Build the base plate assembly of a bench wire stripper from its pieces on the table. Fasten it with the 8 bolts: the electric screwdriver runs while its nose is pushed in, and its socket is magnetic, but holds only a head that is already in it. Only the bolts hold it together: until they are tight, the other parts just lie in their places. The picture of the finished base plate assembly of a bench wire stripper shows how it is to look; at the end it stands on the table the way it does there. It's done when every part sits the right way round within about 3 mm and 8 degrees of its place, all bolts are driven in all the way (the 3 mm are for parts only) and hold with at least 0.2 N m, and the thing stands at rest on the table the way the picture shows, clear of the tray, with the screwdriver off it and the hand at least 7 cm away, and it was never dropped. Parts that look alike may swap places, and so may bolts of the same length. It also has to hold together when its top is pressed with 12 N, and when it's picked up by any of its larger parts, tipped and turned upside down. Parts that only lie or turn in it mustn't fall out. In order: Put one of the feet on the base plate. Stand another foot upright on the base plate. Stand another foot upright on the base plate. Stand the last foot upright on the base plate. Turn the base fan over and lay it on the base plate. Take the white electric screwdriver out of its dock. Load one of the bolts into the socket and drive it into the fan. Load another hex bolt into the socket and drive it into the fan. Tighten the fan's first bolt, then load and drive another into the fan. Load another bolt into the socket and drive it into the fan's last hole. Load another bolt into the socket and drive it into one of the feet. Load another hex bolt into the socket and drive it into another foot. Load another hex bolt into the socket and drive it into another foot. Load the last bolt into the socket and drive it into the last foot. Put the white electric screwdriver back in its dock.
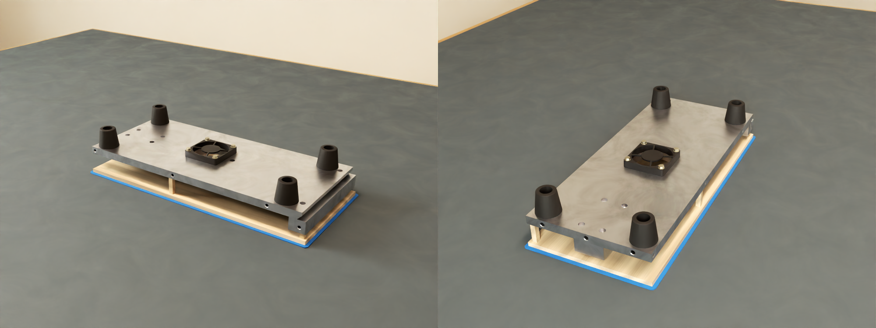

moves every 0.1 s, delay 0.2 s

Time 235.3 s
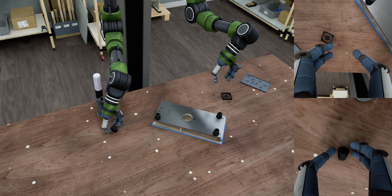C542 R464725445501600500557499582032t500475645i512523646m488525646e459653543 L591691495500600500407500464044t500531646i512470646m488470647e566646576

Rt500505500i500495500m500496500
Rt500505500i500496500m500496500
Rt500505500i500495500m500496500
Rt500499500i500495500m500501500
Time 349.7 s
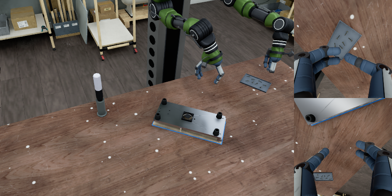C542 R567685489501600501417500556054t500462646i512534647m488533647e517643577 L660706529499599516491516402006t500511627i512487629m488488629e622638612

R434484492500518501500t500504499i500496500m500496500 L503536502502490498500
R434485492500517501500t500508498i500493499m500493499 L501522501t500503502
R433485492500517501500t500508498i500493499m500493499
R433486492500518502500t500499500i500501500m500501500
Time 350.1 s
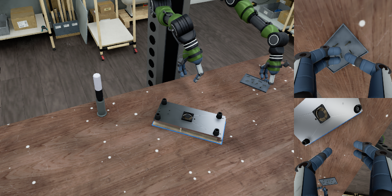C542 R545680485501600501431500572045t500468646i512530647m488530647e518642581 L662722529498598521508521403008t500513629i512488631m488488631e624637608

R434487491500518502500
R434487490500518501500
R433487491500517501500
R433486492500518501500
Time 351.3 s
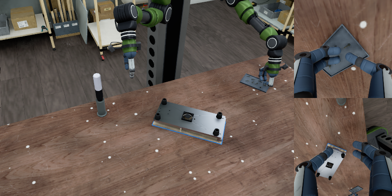C542 R479667475501600500485500599044t500469645i512530647m488530647e514642561 L662723529498598521509521403009t500513630i512488631m488488631e624637608

R436484493500517501500
R445485494500515501500
R457488495500512501500
R474492498
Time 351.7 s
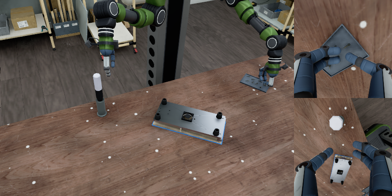C542 R457662472501600500505499600044t500469645i512530647m488530647e504639552 L662723529498598521509521403009t500513630i512488631m488488631e624637608

R488495500
hold
hold
hold
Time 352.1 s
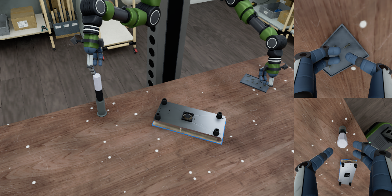C542 R448660470501600500513499599044t500469645i512530647m488530647e501638549 L662723529499598521509521403009t500513630i512488631m488488631e624637608

hold
hold
hold
hold
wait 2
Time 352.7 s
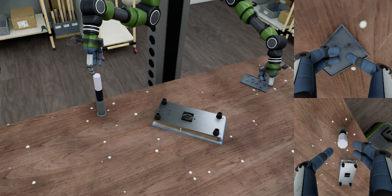C542 R448660470500600500513499599044t500469645i512530647m488530647e501638549 L662723529499598521509521403009t500513630i512488631m488488631e624637608

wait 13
R500504501
R500516500
R501528499
R501538499
R501542499
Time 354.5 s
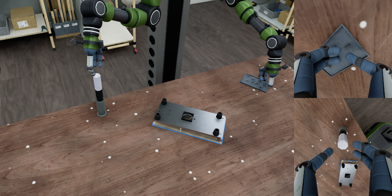C542 R448664470501600501514499599044t500469645i512530647m488530647e501638550 L662723529499598521509521403009t500513630i512488631m488488631e624637608

R501544500
R501544501499500501500
R501543501
R501538501
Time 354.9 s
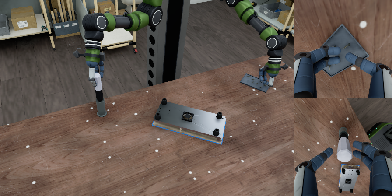C542 R448677469501600501513499599044t500469645i512530647m488530647e503639551 L662723529499598521509521403009t500513630i512488631m488488631e624637608

R501530502
R501521502
R500514502
R500509501
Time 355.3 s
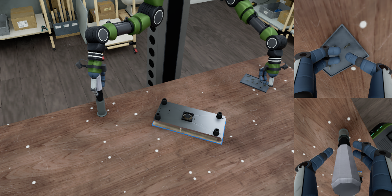C542 R448690469500600500513500599044t500469645i512530647m488530647e505640554 L662723529499598521509521403009t500513630i512488631m488488631e624637608

R500507501
R500505501
hold
R501503502
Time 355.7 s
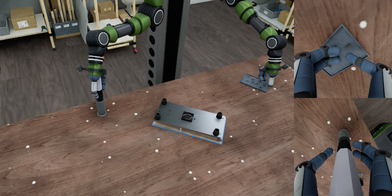C542 R448693469500600500514500599044t500469645i512530647m488530647e505640554 L662723529498598521509521403009t500513630i512488631m488488631e624637608

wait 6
Rt500502500i500498500m500498500
Rt500504500i500495500m500495500
Rt500504500
Rt500504500i500495500m500495500
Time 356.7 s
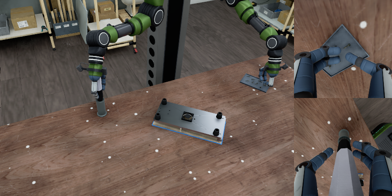C542 R448693469500600500514501599042t500470645i512529647m488529647e505640554 L662723529498598521509521403009t500513630i512488631m488488631e624637608

Rt500504500i500495500m500495500
Rt500504500i500495500m500495500
Rt500504500i500495500m500495500
Rt500504500i500501500m500499500
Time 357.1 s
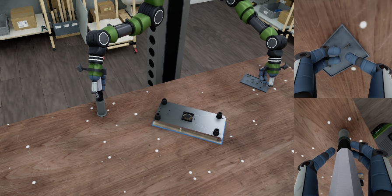C542 R448693469500600500514500599031t500475645i512523647m488523647e505640554 L662723529498598521509521403009t500513630i512488631m488488631e624637608

Rt500504501i500501500
Rt500504501m500501500
Rt500505500
Rt500501500i500499500m500499500
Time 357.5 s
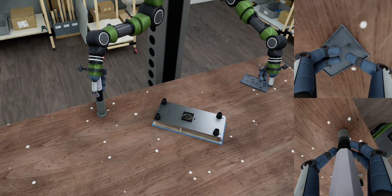C542 R448693469500600500514500599025t500481646i512524647m488522647e505640554 L662723529498598521509521403009t500513630i512488631m488488631e624637608

Rt500510496i500491497m500490497
Rt500521489i500481493m500481493
Rt500531482i500474489m500474489
hold
Rt500529484
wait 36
Rm500475489
hold
hold
hold
hold
hold
hold
hold
hold
hold
hold
hold
hold
hold
hold
hold
Rt500528485
hold
hold
hold
hold
hold
hold
hold
hold
hold
hold
hold
hold
hold
hold
hold
hold
hold
hold
hold
hold
hold
hold
Lt500497500i500503500m500503500
L500502501t500498499i500502499m500502499
L499506501t500496497i500503498m500504498
L499509501t500499500i500501500m500501500
L500510501
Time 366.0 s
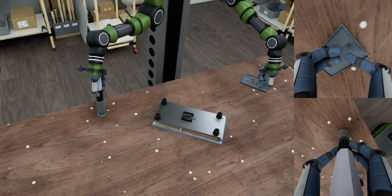C542 R448693469500600499514501599020t500483645i512521646m488519646e505640554 L662724529498598521509521403005t500511629i512489630m488489630e624637607

L500509501
L500508501
L500507501
L500506501t500498500i500502500m500503500
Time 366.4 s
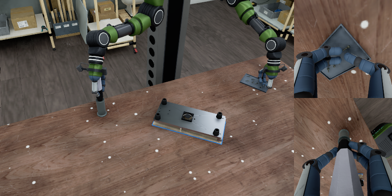C542 R448693469500600499514501599020t500483645i512521646m488519646e505640554 L662727530498598521509521403004t500511629i512490631m488490631e624636606

L500505501t500495500i500505500m500505500
Li500505500m500505500
L499503502t500500501i500501499m500501499
L499503502t500499500i500502499m500503499
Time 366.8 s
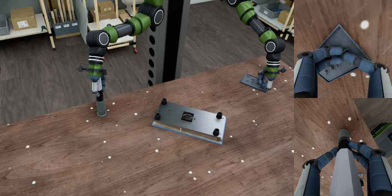C542 R448693469500600499514501599020t500483645i512521646m488519646e505640554 L662729529498598521509521403000t500507628i512493631m488493631e625636605

Lt500497498i500504498m500504498
Lt500496498i500505498m500505498
L500501503
L500498502t500499500i500501499m500502499
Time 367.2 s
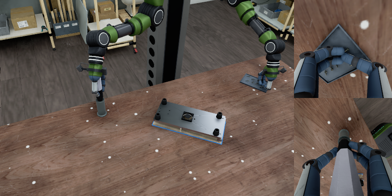C542 R448693469500600499514501599020t500483645i512521646m488519646e505640554 L662729529499598521509521403000t500504627i512496630m488496630e625636605

L499495502
L499492501
L499490501i500501500
L499489501
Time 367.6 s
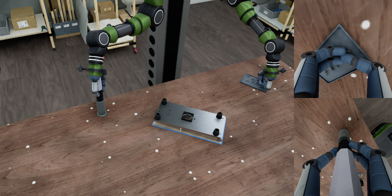C542 R448693469500600499514501599020t500483644i512521646m488519646e505640554 L662729530498598521509521403000t500504627i512496629m488496630e624636606

L500490500
L500491500t500499500
hold
hold
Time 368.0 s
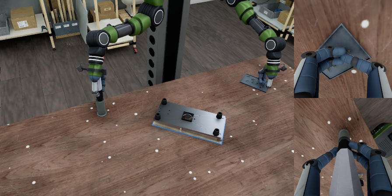C542 R448693469500600499514501599020t500483645i512521646m488519646e505640554 L661726530499598521509521403000t500504627i512497630m488496630e624637607

hold
hold
hold
hold
hold
hold
Rm500475488
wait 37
L499495501
L499485500499501500500
L496476496494503500500
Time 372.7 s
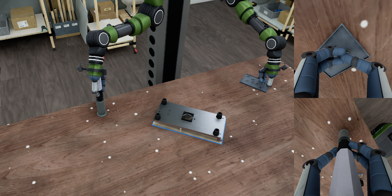C542 R448693469500600499514501599020t500483645i512521646m488519646e505640554 L661725530498598521509521403000t500504628i512497630m488496630e624637607

Rt500528486 L491471488485507499500
L486469480477511497500
L481469474472514496500
L479469472469515496500
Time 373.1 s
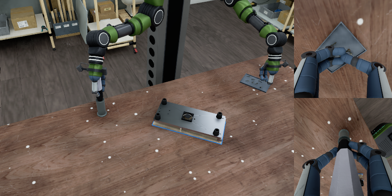C542 R448693469500600500514500599020t500483645i512521646m488519646e505640554 L660717527500599511505511401000t500504628i512497630m488496630e620639614

L478470471468516496500
L479470471468516496500
L479471470467516496500
L480471470467515497500
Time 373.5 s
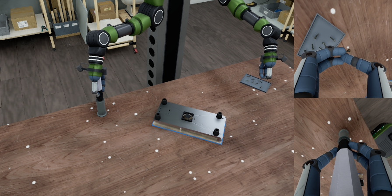C542 R448693469500600499514501599020t500483645i512520646m488519646e505640554 L653707516504597477486477404000t500504628i512497630m488496630e615642623

L480471469467515497500t500498499i500501499m500503499
L480471469467515496500
L480471469467516496500t500497499i500502499
L481471469467516496500t500499500i500501499
